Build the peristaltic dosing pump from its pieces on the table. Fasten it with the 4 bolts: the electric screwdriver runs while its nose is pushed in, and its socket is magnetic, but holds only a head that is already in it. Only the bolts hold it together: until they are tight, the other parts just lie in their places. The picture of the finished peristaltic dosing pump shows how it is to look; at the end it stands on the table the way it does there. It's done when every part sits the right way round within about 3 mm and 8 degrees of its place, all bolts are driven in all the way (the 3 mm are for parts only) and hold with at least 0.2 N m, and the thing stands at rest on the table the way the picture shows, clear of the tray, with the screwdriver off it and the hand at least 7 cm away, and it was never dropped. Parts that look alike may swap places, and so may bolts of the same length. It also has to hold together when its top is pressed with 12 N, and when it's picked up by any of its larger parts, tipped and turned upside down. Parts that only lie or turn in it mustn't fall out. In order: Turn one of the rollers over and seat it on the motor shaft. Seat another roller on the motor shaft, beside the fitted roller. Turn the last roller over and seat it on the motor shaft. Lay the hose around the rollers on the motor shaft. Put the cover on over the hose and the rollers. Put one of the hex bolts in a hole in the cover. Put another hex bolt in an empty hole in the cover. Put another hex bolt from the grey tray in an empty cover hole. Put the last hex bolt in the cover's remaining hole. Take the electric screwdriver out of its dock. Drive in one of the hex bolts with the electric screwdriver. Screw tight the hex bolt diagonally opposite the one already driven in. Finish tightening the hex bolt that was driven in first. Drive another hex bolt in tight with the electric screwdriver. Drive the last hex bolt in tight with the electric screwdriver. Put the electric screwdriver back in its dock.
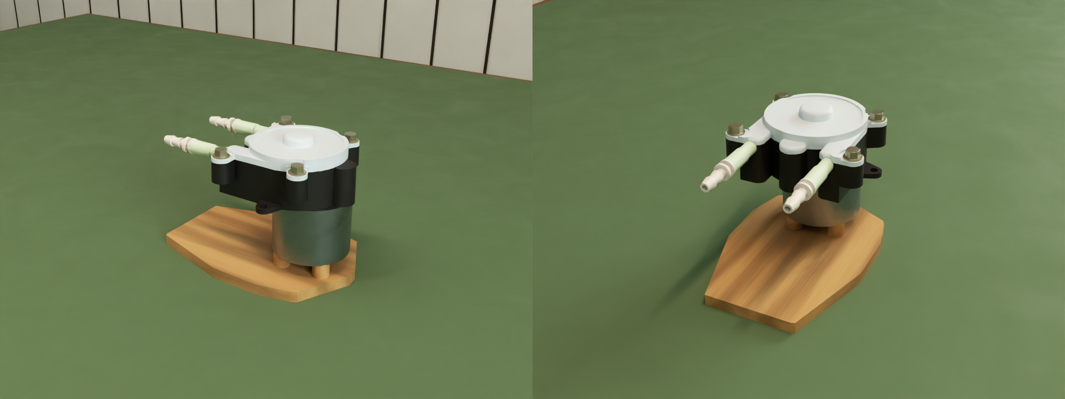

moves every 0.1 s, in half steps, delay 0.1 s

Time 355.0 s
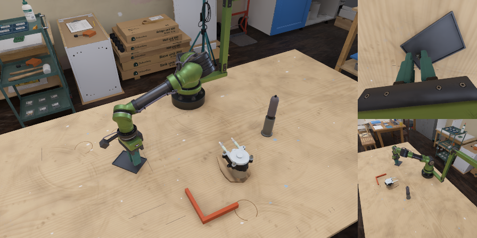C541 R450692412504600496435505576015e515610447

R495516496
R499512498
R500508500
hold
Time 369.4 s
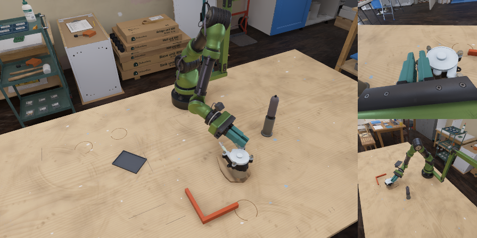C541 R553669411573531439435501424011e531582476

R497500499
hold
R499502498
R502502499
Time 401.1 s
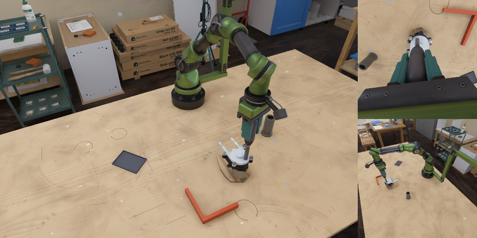C541 R550644396500600500424501435032e535587473

hold
hold
hold
hold
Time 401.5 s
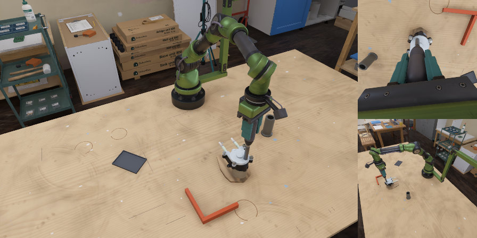C541 R550644396500600500424500435032e535587473

hold
hold
hold
R500500500
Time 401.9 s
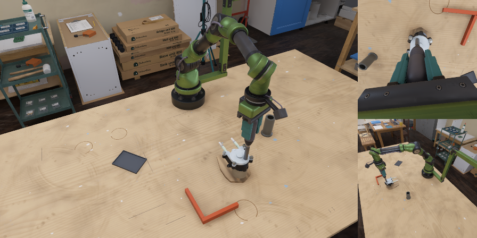C541 R550644396500600500424501435032e535587473

hold
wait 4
R499494498
R500486500
R511480503
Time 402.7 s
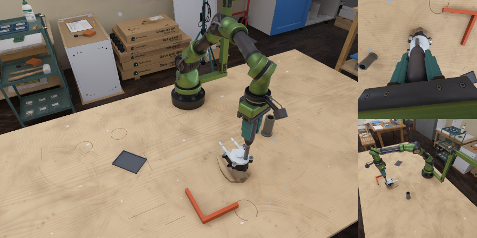C541 R550644396500600500424500435032e535587473

R523480507
R527490509
R521502508
R513508506
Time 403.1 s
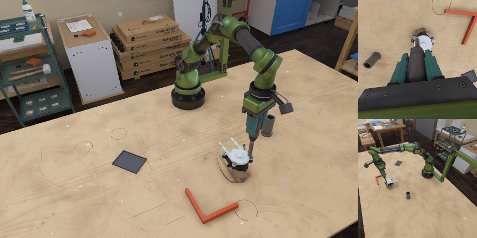C541 R554640397500600500424500435032e536587473

R507508503
R503506501
R500506500
R500506500
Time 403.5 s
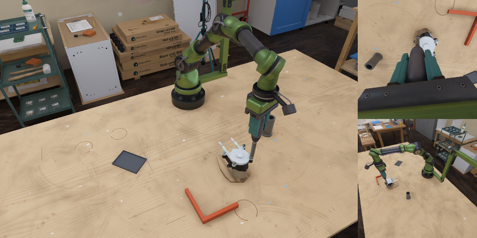C541 R556642398500600500424500435032e537587474

R500504500
R500508500
R500512500
R500512500
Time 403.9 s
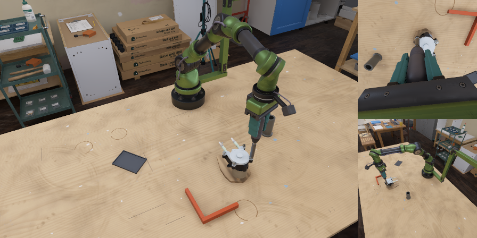C541 R555643398500600500424500435032e537587474

hold
R499510503
hold
hold
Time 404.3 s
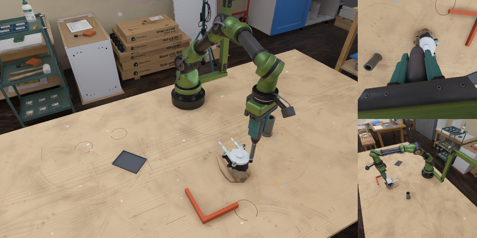C541 R555644398500600500424500435032e537587474

hold
hold
hold
R500508500
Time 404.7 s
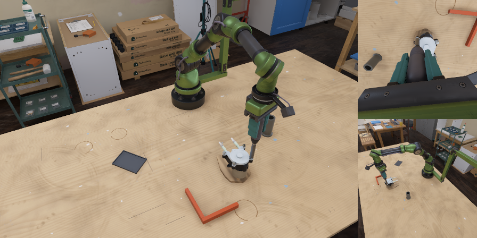C541 R555644398500600500424500435032e537587474

R499510498
R499512498
R500512500
R500512500
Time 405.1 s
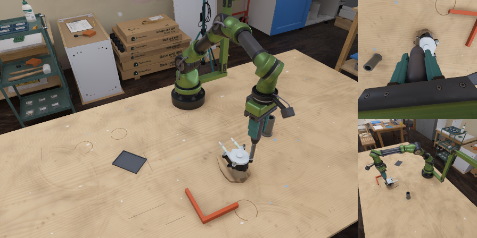C541 R555644398501600500424501435032e537587474

hold
hold
hold
hold
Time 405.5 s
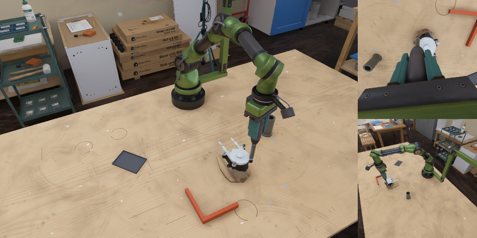C541 R555645398500600500424501435032e537587474

hold
hold
hold
hold
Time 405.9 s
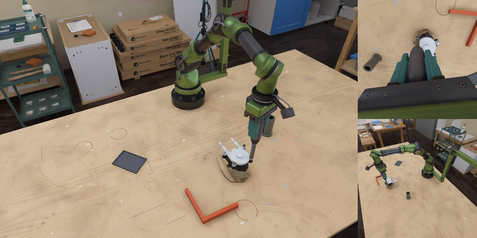C541 R555645398500600500424501435032e537587474

hold
hold
hold
hold
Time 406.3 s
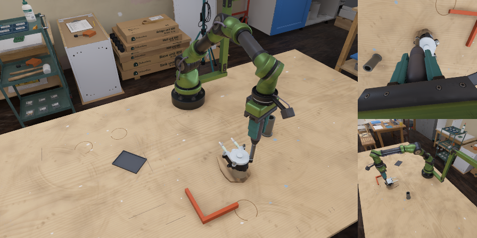C541 R555645398500600500424501435032e537587474

hold
hold
hold
R500504500
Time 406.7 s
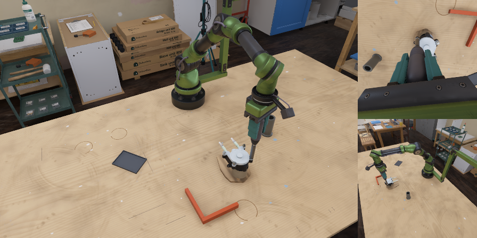C541 R555645398500600500424501435032e537587474

R500500500
R500500500
hold
hold
